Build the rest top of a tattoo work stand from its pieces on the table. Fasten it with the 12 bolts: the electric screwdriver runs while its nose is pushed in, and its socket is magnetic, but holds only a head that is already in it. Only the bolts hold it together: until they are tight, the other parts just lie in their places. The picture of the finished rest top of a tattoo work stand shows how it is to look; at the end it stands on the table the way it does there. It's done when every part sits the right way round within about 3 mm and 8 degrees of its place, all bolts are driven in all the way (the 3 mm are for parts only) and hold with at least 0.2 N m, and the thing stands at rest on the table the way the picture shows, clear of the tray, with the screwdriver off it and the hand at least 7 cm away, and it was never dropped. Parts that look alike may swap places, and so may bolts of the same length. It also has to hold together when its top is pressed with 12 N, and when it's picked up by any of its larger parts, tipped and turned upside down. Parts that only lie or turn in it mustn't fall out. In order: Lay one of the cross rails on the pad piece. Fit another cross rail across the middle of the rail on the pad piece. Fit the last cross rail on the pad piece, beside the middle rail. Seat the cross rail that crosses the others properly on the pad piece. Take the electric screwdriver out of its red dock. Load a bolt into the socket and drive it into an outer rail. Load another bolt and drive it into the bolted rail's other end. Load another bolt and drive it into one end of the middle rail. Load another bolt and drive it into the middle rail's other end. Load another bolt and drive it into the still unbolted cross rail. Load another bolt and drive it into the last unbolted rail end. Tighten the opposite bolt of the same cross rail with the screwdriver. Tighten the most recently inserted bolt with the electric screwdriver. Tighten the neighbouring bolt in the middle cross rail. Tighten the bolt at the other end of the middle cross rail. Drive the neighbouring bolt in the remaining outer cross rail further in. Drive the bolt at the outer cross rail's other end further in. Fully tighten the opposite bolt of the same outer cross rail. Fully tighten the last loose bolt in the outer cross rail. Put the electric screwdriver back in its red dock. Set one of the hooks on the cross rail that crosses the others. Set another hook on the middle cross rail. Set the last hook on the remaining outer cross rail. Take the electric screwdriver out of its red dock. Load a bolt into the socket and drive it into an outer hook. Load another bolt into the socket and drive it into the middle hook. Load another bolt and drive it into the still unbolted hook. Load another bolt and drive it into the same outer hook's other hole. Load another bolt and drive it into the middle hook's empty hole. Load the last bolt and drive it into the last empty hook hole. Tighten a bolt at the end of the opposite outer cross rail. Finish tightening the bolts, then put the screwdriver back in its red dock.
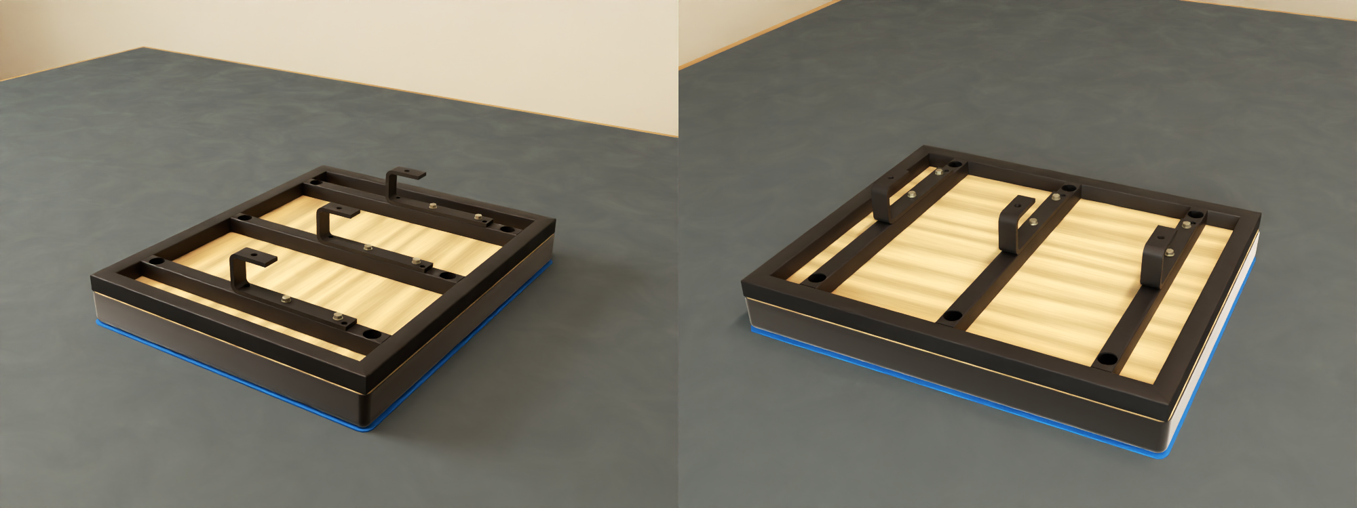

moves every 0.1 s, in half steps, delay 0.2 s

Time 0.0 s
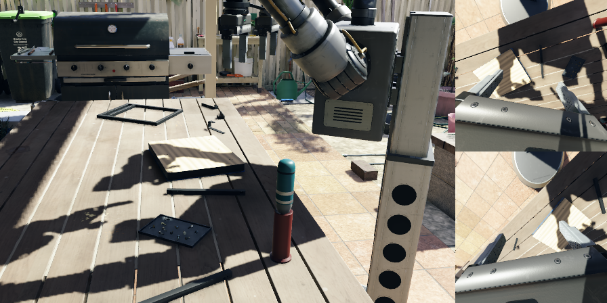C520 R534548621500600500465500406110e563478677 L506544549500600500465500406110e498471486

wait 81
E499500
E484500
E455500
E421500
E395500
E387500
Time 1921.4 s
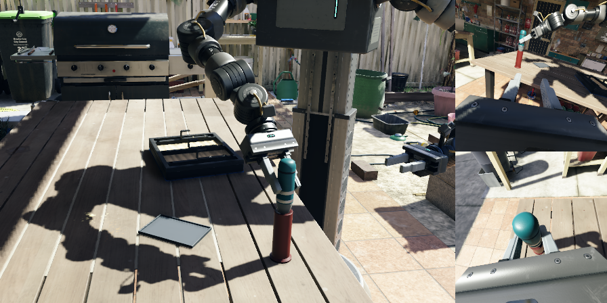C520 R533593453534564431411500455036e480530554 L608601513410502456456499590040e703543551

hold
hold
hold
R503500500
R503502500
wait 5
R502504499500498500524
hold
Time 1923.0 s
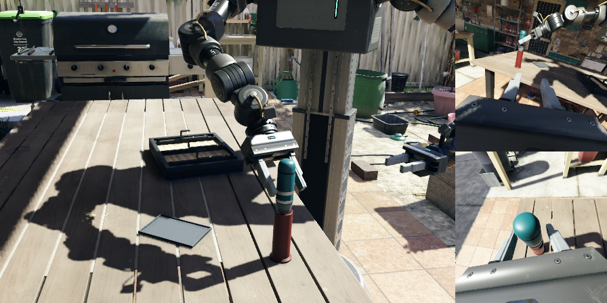C520 R534593453535564431411500455060e481530554 L609601512410502456456499590040e703543551

R492486516
R482470532
R474454548
R469446558
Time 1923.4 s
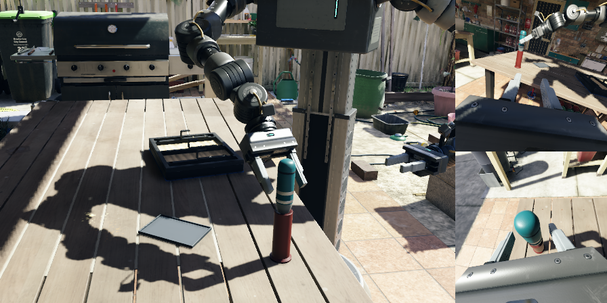C520 R532591456534564431410499456070e476529556 L609601512410502456456499590040e703543551

R469442560
R476454550
R483466536
R492484519502498499500
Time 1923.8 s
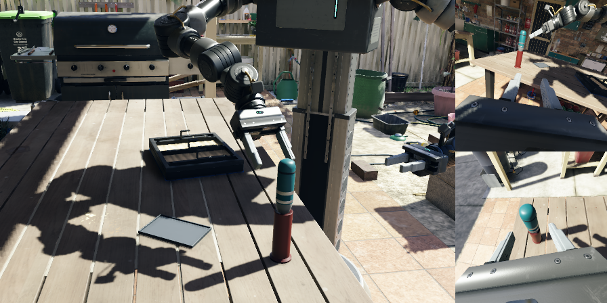C520 R527581466534564431410499456070e464526561 L608601513410502456456499590040e703543551

hold
hold
hold
hold
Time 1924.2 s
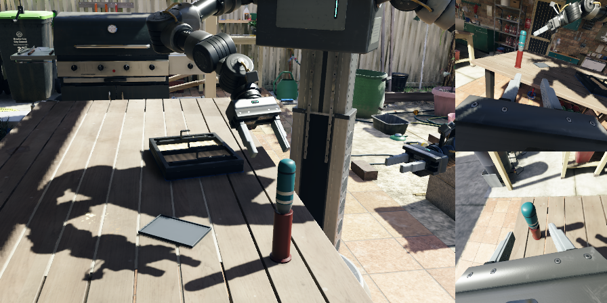C520 R525578470535564431411500455070e459524563 L609601513410502456456499590040e703543551

hold
hold
hold
hold
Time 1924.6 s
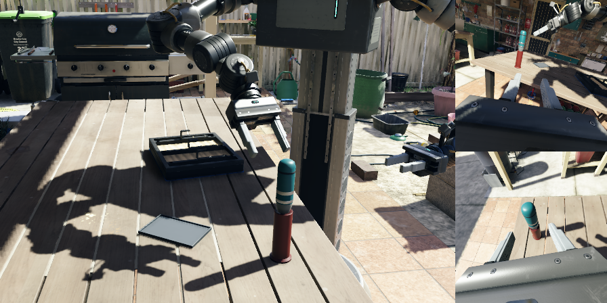C520 R525578470535564431411500455070e459524563 L609601513410502456456499590040e703543551

hold
hold
hold
hold
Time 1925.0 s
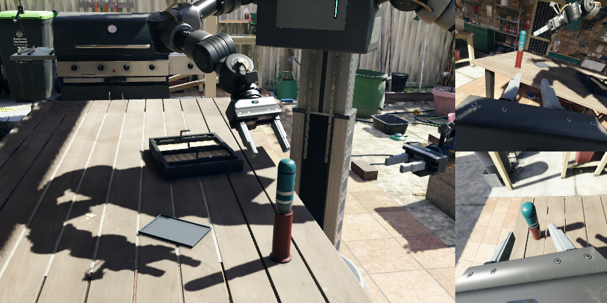C520 R525578470535564431411500455070e459524563 L609601513410502456456499590040e703543551

done
